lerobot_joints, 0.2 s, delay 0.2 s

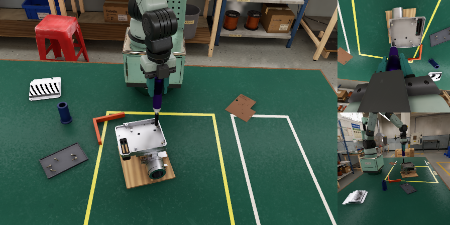R joints 33 24 48 117 -24 50 7, 397 16 293, -1 0 -100, 37 -93 0, 34. Camera 1090 14 869, -72 4 -70, 1 100 5
{"j1.pos": 32.9, "j2.pos": 24.0, "j3.pos": 48.4, "j4.pos": 117.2, "j5.pos": -23.8, "j6.pos": 49.6, "j7.pos": 7.3, "grip.pos": 37}

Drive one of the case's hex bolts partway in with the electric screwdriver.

{"j1.pos": 32.6, "j2.pos": 24.0, "j3.pos": 48.3, "j4.pos": 117.7, "j5.pos": -23.9, "j6.pos": 49.1, "j7.pos": 7.7, "grip.pos": 28}
